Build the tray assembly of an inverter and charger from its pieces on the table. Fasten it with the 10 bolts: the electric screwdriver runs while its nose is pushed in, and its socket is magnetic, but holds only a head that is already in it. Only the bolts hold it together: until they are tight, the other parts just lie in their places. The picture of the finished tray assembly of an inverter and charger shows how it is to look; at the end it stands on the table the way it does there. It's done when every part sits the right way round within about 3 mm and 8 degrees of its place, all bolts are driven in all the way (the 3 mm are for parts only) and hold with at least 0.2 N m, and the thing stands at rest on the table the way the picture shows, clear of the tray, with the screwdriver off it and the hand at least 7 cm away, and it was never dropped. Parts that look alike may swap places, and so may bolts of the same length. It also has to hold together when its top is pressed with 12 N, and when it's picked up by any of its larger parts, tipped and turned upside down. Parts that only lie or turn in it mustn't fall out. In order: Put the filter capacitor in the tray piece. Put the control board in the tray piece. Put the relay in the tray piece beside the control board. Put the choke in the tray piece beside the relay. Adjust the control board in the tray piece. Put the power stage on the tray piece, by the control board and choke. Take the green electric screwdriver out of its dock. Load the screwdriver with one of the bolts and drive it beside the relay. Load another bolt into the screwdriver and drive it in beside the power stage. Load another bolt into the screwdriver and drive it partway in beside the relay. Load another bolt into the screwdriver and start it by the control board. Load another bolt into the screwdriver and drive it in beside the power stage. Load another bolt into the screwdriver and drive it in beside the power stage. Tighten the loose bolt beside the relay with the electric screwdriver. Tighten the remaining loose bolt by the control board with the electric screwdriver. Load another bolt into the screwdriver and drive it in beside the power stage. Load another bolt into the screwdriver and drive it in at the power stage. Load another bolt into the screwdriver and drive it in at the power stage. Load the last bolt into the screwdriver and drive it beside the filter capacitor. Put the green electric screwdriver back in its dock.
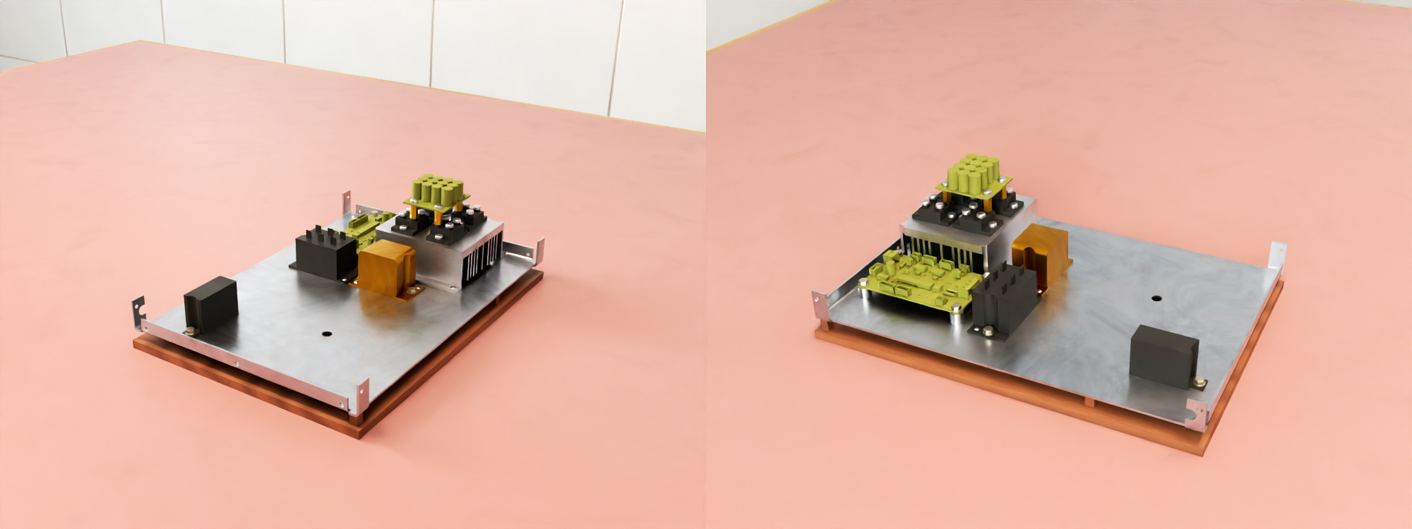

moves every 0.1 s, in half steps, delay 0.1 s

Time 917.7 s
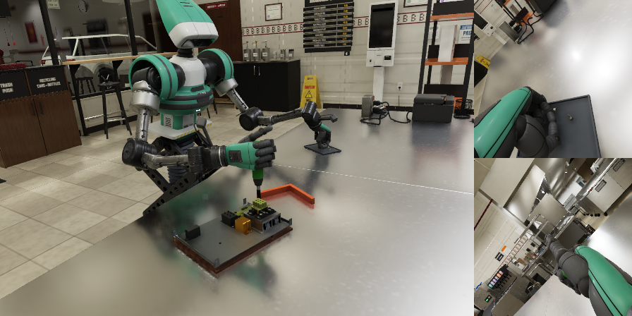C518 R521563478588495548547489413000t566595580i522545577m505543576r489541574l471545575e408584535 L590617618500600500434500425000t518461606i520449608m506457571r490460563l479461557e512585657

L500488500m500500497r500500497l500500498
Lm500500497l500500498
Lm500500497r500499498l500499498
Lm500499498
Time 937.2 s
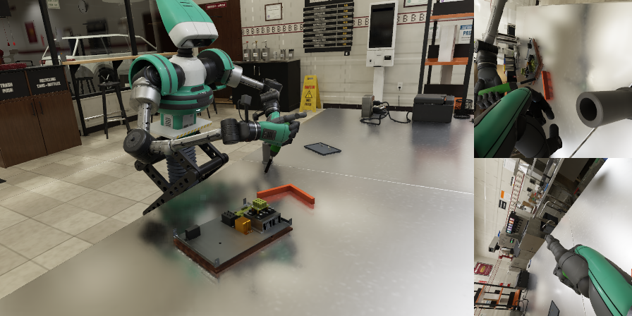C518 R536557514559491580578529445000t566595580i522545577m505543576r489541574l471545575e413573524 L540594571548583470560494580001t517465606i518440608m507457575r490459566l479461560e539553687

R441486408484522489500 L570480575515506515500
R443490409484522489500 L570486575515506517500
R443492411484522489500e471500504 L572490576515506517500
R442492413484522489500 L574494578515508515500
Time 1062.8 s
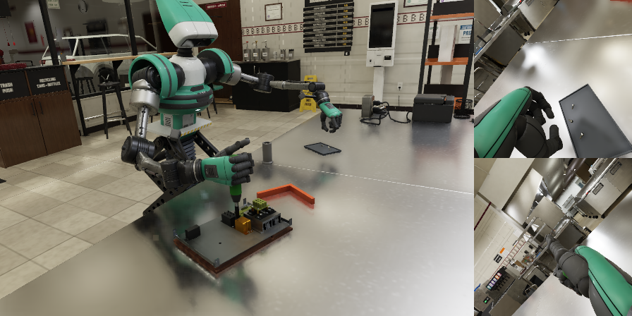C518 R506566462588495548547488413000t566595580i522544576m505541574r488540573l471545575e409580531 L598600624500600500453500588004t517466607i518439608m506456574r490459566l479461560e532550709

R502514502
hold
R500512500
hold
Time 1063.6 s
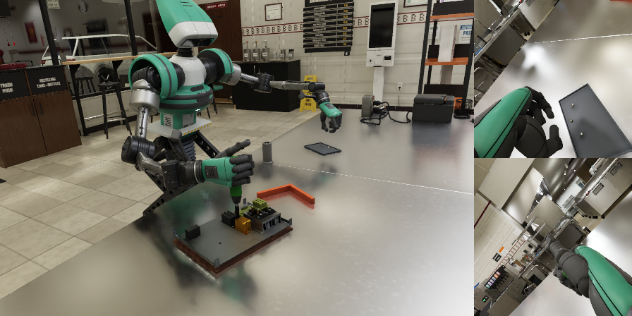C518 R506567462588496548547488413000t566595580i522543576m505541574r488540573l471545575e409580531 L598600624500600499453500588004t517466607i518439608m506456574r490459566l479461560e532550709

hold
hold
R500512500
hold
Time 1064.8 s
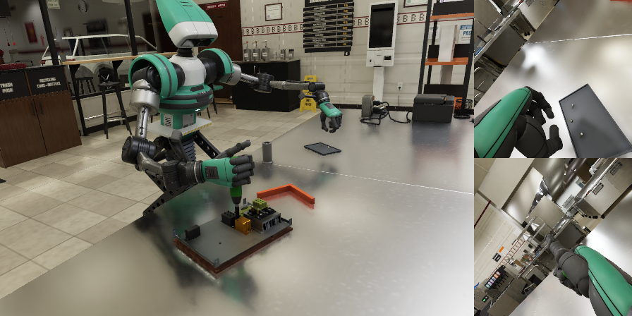C518 R506567462588496548547488413000t566595580i522543576m505541574r488540573l471545575e409580531 L598600624500600499453500588004t517466607i518439608m506456574r490459566l479461560e532550709

hold
R500512500
hold
hold
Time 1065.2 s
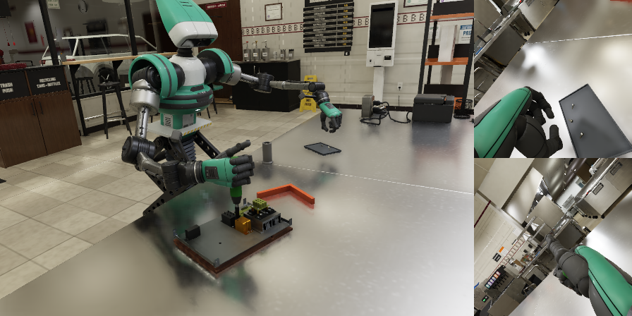C518 R506568462588496548547488413000t566595580i522543576m505541574r488540573l471545575e409580531 L598600624500600499453500588004t517466607i518439608m506456574r490459566l479461560e532550709

hold
hold
hold
hold
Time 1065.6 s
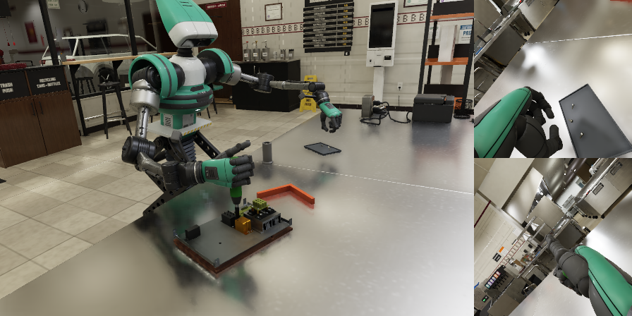C518 R506568462588496548547488413000t566595580i522543576m505541574r488540573l471545575e409580531 L598600624500600499453500588004t517466607i518439608m506456574r490459566l479461560e532550709

hold
hold
hold
R500510500
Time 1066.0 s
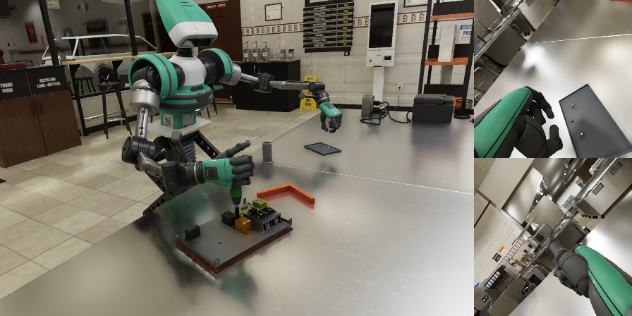C518 R506568462588496548547488413000t566595580i522543576m505541574r488540573l471545575e409580531 L598600624500600499453500588004t517466607i518439608m506456574r490459566l479461560e532550709

hold
R500512500
hold
R500508498i500501496m500502496r500501497
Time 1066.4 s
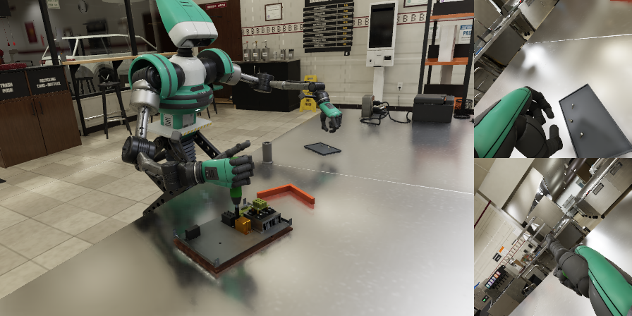C518 R506568462587496549548488413000t566595580i522543575m505541574r488539573l471545575e409580531 L598600624500600499453500588004t517466607i518439608m506456574r490459566l479461560e532550709

R498502498
R496498497
R496496497
R496496497
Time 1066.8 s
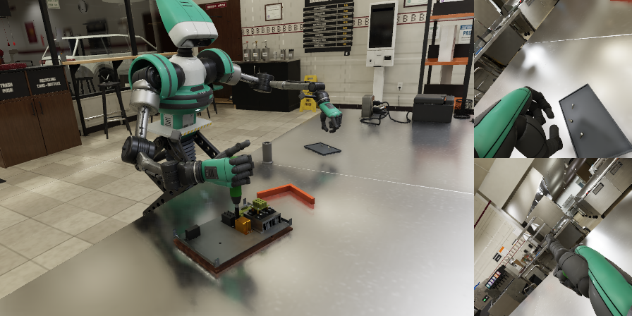C518 R506567462588495548547488413000t566595580i522543575m505541574r488539573l471545575e409580531 L598600624500600500453500588004t517466607i518439608m506456574r490459566l479461560e532550709

R496498497
hold
hold
hold
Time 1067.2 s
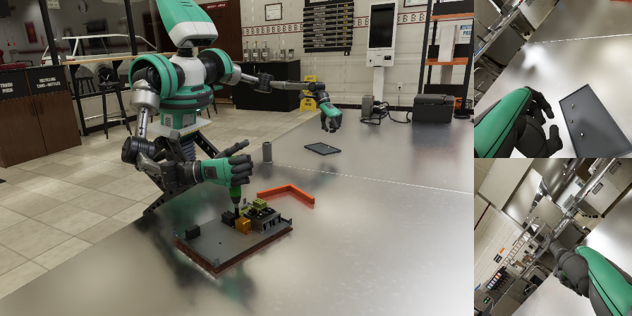C518 R505567461588494548547489413000t566595580i522543575m505541574r488539573l471545575e409580531 L598600624500600500453500588004t517466607i518439608m506456574r490459566l479461560e532550709

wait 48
Li500501500
L500502498500498500500
L500508492500494500500
L502518482500486500500t500499499i500502499
L501526474500478500500t501495497i501505497m500501498r500500499l500499498
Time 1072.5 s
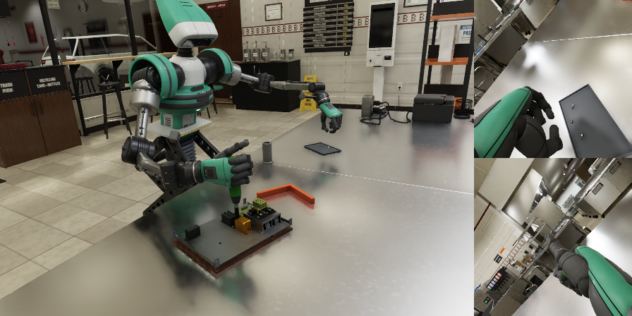C518 R505567461588494548547489413000t566595580i522543575m505541574r488539573l471545575e409580531 L598602622500600500448500586003t517466606i518441608m506456574r490459566l479461560e532551708

L502528468500474500500t501490495i501510495m500500497r500500497l500500497
L502528468500474500500t502484492i503514492m500500497l501500497
L502524472500478500500t501488495i502510495m500500497r500500497l501500497
L500518480500484498500t501487493i502511494m500500497r500500497
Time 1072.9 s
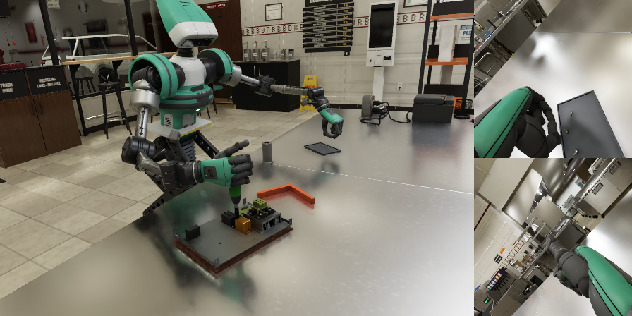C518 R505567461588494548547489412000t566595580i522543575m505541574r488539573l471545575e409580531 L599608616499600500434500575000t518459604i519448605m507456570r490460563l479461556e533555703

L500510490500492498500t502485491i503513492m500500497l500500498
L499504496t502484490i503514491m500500497r500500497l500500498
Li503515491m500500497l500499498
L500500500500500500500t502484489m500500497r500499497l500499498
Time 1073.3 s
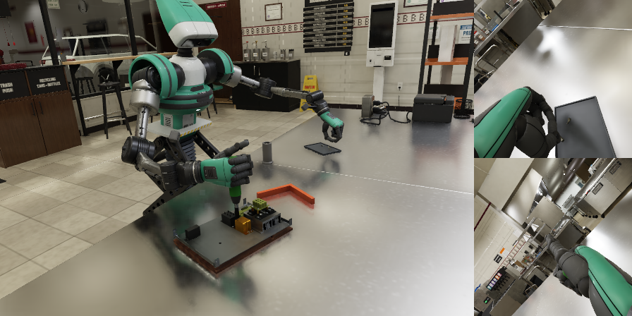C518 R505567461588494548547489413000t566595580i522543575m505541574r488539573l471545575e409580531 L599609615500600500431500573000t518458605i519448606m507456567r490460560l479461554e533556701

Lt503483489m500500497l500499498
Lt503482488i504516489m500499498r500499498
Lm500499498r500499498l500499499
Ll500499499
Lr499499499
Lr499499499
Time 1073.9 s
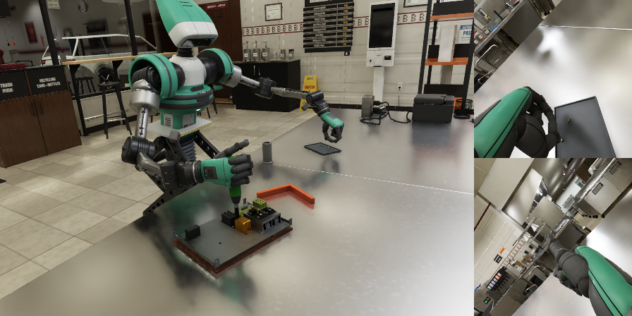C518 R505567461588494548547489413000t566595580i522543575m505541574r488539573l471545575e409580531 L599609615500600500431500573000t518458606i519448607m507455563r490457556l478458551e533556701

Lt503482487
Lr500499500
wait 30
L498500498t502485490i503514491m500499498r500499498l500499499
L493506493t501489493i502510494m500499497l500499498
L489514485t501493496i501506497r500499498
L488520479t500498499i500502500m500499498r500499498l500499498
L490520480t500499499i500501500m500501502r500500501l501501501
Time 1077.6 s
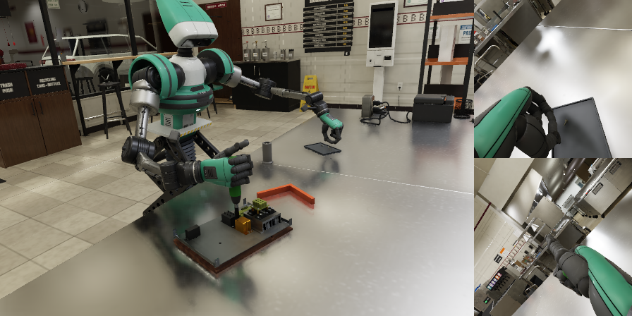C518 R505567461588494548547489413000t566595580i522543575m505541574r488539573l471545575e409580531 L597612612500600500431500573000t518459606i519448607m507454560r490456554l478457549e533557700

L493518486m500502505r500502504l501502504
L496516497t500498499m500502507r500502505l501502505
L498514502m500501506r500502505l501501504
L498510502l501501503
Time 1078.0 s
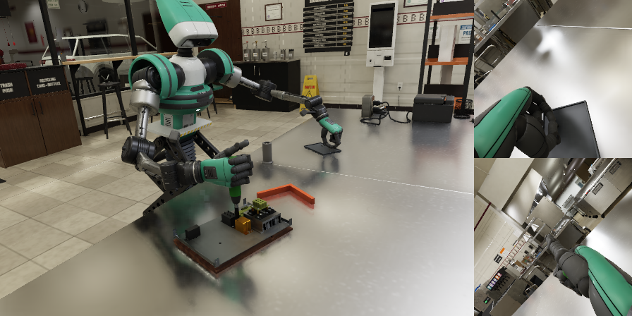C518 R505567461588494548547489412000t566595580i522543575m505541574r488539573l471545575e409580531 L596615610500600500431500573000t517459606i519448608m507456566r490458559l478459553e533559698

L495504503m500500502
L494502507r500500501
L494502507
L492502509m500500501
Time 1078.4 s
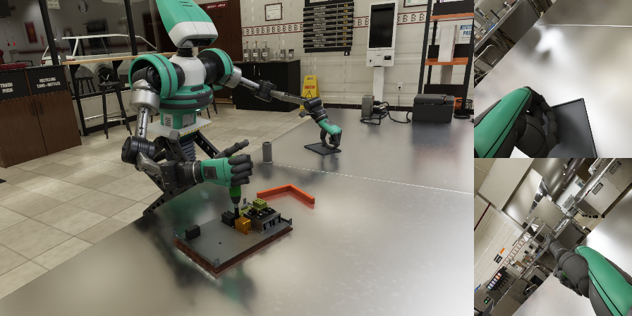C518 R505567461588494548547489413000t566595580i522543575m505541574r488539573l471545575e409580531 L595616611500600500431500573000t517459606i519447608m507456568r490459561l479460555e533559700

L492504511
L489504514
L487504516
L487502516r500500501l500500501
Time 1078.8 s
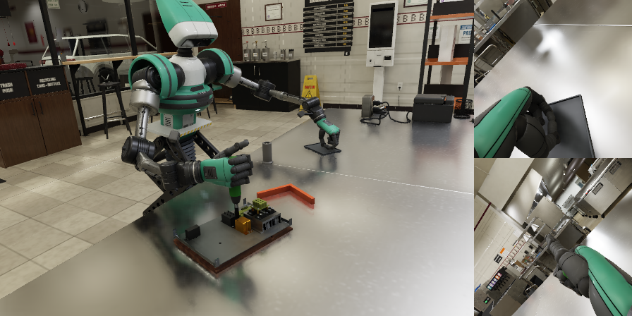C518 R505567461588494548547489413000t566595580i522543575m505541574r488539573l471545575e409580531 L593616613500600500431500573000t517459605i519447608m507456569r490459561l479460555e532558703

L489500514t501500500i500500499m499500502r500500502l500500502
L492492511t500504501i499496500m500501503r500501503
L500478510t500506501i499494500m500501504r500501503l500500502
L506468509m500500502r500501503l500500502
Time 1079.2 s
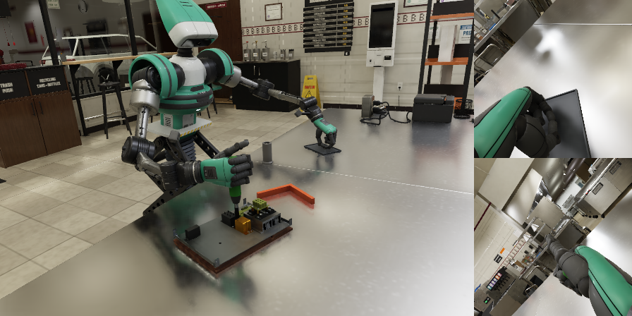C518 R505567461588494548547489413000t566595580i522543575m505541574r488539573l471545575e409580531 L591615615500600500431500573000t517461606i519445608m507457571r490460564l479460557e531557705

L510468510t500505500i499496500m500499502r500500502
L509478508l500501502
L507488506
Li500499500
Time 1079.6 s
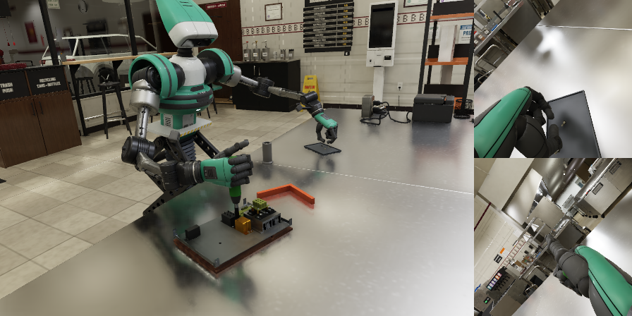C518 R505567461588494548547489413000t566595580i522543575m505541574r488539573l471545575e409580531 L593610617500600500431500573003t517466606i518440608m507456574r490460566l479461559e531555706

L500498500
hold
hold
hold
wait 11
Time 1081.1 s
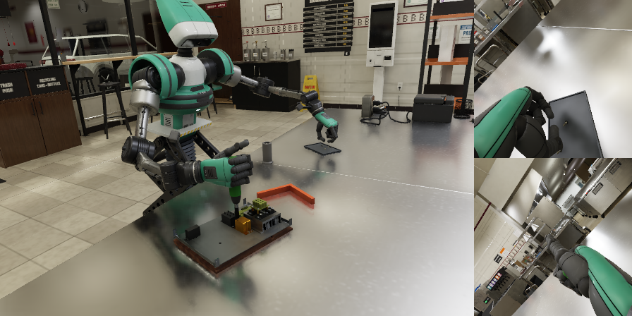C518 R505567461588494548547489412000t566595580i522543575m505541574r488539573l471545575e409580531 L593609617500600500431500573004t517467606i518439608m507456574r490460566l479461560e531555706

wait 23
Le504492501
Le510476502
Le514464503
Le516458503
Le516458501
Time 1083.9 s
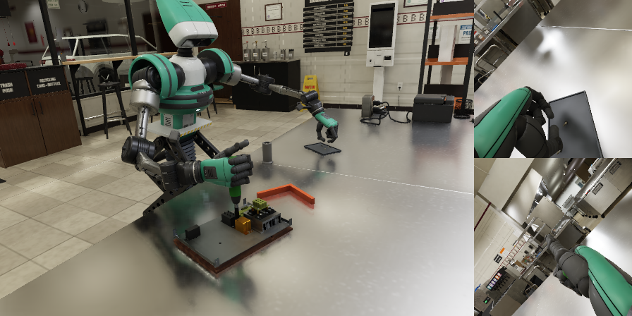C518 R505567461588494548547489412000t566595580i522543575m505541574r488539573l471545575e409580531 L593609617500600500431500573004t517467606i518439608m507456574r490460566l479461560e534549707

Le515460499
Le513460497
Le511462496
Le511462494
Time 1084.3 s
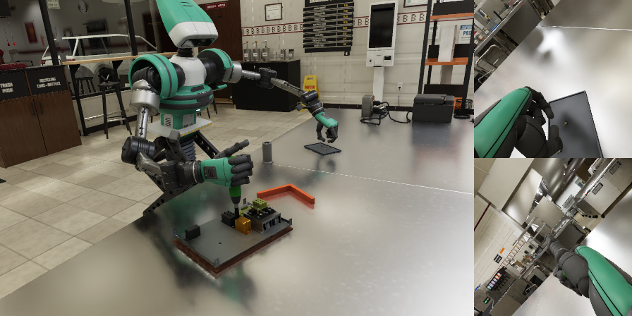C518 R505567461588494548547489412000t566595580i522543575m505541574r488539573l471545575e409580531 L593609617500600500431500573004t517467606i518439608m507456574r490460566l479461560e536540707

Le510462492
Le510462492
Le510462490
Le511464488
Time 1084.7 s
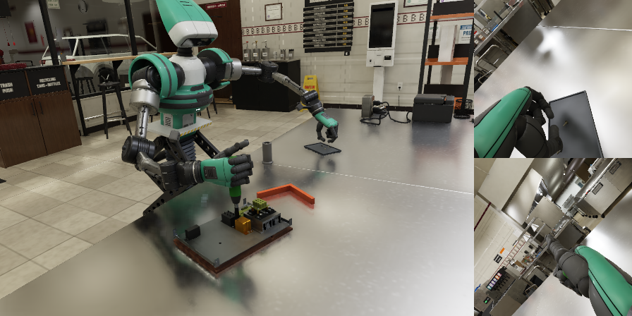C518 R505567461588494548547489412000t566595580i522543575m505541574r488539573l471545575e409580531 L593610617500600500431500573004t517467606i518439608m507456574r490460566l479461560e538532705

Le509460486
Le507460483
Le508458481
Le507458477
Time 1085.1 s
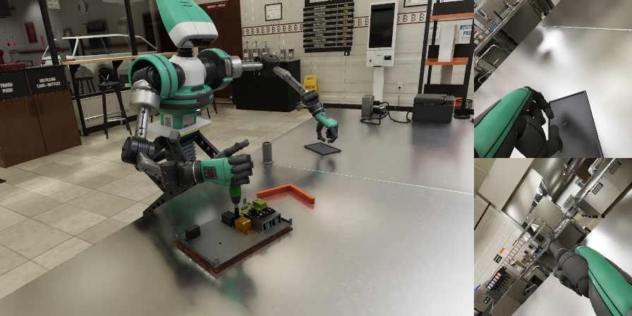C518 R505567461588494548547489412000t566595580i522543575m505541574r488539573l471545575e409580531 L593609617500600500431500573004t517467606i518439608m507456574r490460566l479461560e540524702

Re498500500 Le507456475
Le504462478
hold
hold
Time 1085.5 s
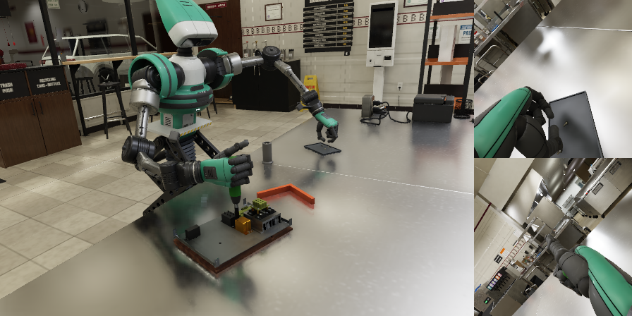C518 R505567461588494548547489412000t566595580i522543575m505541574r488539573l471545575e409580531 L593609617500600500431500573004t517467606i518439608m507456574r490460566l479461560e541517698

hold
hold
hold
hold
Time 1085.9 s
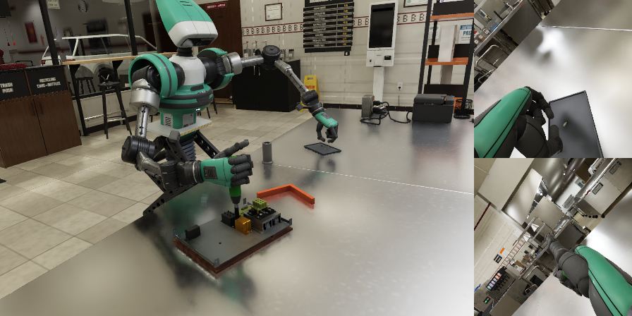C518 R505567461588494548547489412000t566595580i522543575m505541574r488539573l471545575e409580531 L593609617500600500431500573004t517467606i518439608m507456574r490460566l479461560e541517698

hold
hold
hold
L500500502500494500500
L500500502500486500500e498516510
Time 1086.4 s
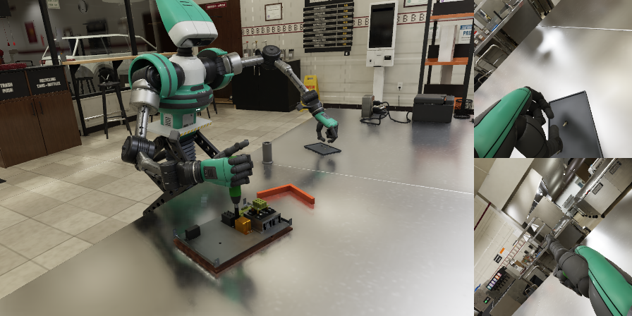C518 R505567461588494548547489412000t566595580i522543575m505541574r488539573l471545575e409580531 L593609617500600500430500572004t517467606i518439608m507456574r490460566l479461560e541517698

L497500505500472500500e496528518
L496498507500456500500e496534518
L496496509500440500500
L496496509500432500500
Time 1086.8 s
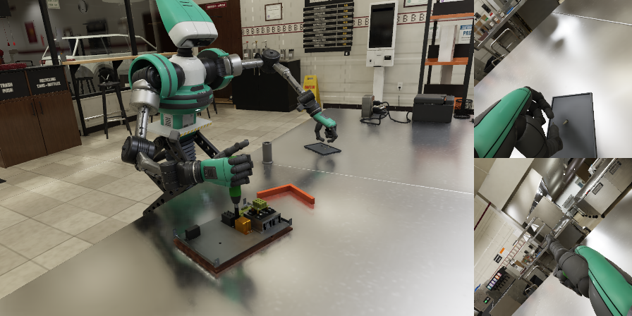C518 R505567461588494548547489413000t566595580i522543575m505541574r488539573l471545575e409580531 L592609619499600500409500542004t517467606i518439608m507456574r490460566l479461560e540523701

L494498509500428500500
L492500509502426500500t500501500
L492500511502426500500
L492500511502426500500e514502450
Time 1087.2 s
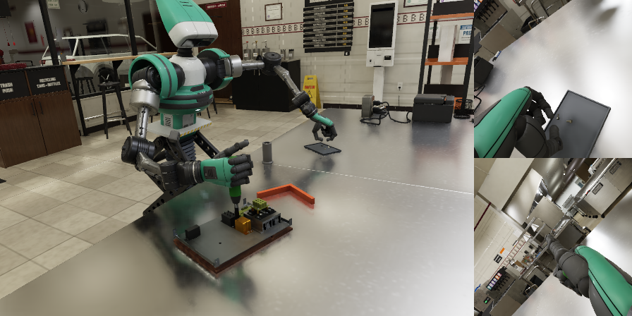C518 R505567461588494548547489412000t566595580i522543575m505541574r488539573l471545575e409580531 L591609621500600499400500498005t517467606i518439608m507456574r490460566l479461560e543526696

L492500511502426500500
L492500509502426500500i500499500
L494500509502424500500
L494500511502424500500e505510444
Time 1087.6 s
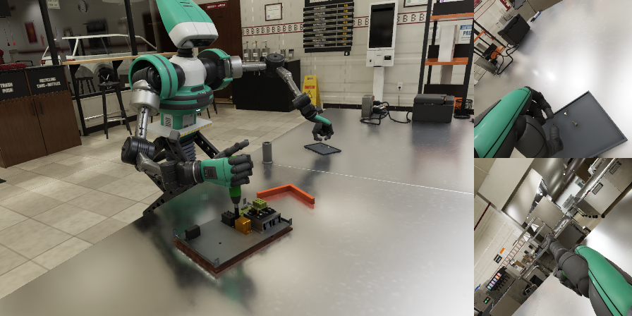C518 R505567461588494548547489412000t566595580i522543575m505541574r488539573l471545575e409580531 L590609623500600499419500441005t517468606i518438608m507456574r490460566l479461560e545527685

L492500511502426500500
L492500511500426500500
L492502511500426502500
L496500511500426502500e500514457
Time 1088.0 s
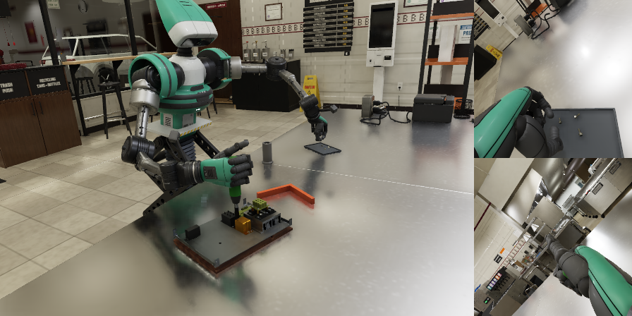C518 R505567461588494548547489412000t566595580i522543575m505541574r488539573l471545575e409580531 L588609625500600499461499408005t517468606i518438608m507456574r490460566l479461560e545531676

L496500509502432502500
L496500509502440500500
L494498507500454500500
L497498505500470500500
